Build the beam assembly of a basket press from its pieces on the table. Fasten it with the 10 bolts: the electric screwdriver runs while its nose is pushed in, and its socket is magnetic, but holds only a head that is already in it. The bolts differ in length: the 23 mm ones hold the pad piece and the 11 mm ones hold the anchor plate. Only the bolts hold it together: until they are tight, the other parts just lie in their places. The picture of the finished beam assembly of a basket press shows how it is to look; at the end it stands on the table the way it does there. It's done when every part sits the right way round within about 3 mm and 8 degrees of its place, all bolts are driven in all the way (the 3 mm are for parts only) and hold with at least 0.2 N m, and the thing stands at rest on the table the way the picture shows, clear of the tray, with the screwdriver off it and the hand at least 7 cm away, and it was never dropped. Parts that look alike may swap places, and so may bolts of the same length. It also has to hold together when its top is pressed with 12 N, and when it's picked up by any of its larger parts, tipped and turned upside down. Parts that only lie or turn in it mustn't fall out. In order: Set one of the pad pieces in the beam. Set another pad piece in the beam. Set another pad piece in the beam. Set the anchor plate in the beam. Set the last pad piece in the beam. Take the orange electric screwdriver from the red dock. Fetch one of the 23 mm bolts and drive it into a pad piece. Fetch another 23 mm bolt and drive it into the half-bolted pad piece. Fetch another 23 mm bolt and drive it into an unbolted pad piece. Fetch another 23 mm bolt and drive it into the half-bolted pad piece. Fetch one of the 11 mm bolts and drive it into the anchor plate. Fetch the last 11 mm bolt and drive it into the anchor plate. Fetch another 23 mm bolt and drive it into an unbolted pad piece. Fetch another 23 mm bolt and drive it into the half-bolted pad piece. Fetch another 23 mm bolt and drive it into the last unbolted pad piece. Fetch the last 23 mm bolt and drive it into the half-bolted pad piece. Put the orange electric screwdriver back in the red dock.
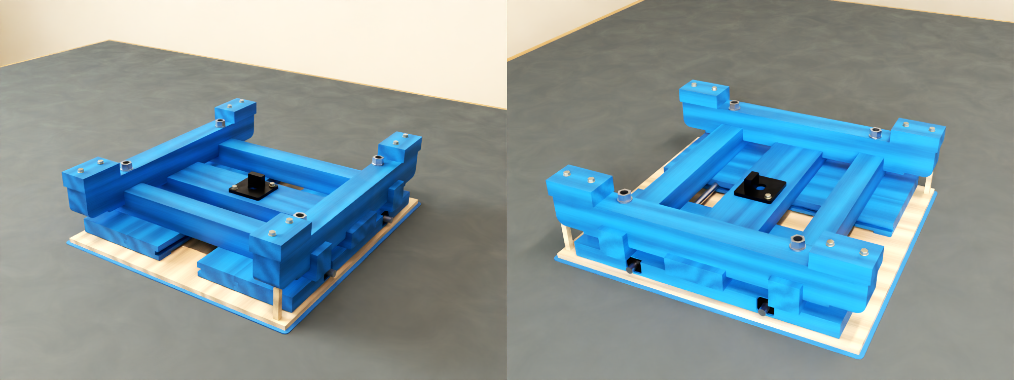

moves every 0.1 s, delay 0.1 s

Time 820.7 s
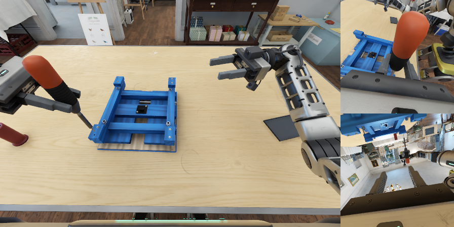C552 R534557336402507484516500401060e594576277 L446556303587548499500499400036e371528236 E500552

hold
hold
hold
hold
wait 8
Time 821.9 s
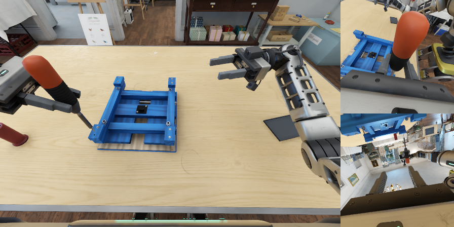C552 R534557336402507484516500401060e594576277 L446556303587548499500499400036e371528236 E500552

hold
hold
hold
hold
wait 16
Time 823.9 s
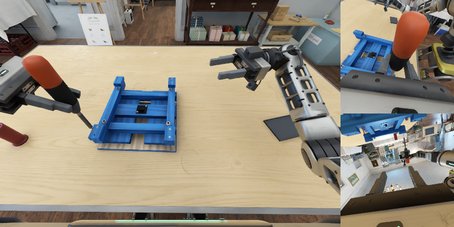C552 R534557336402507484516500401060e594576277 L446556303587548499500499400036e371528236 E500552

hold
hold
hold
hold
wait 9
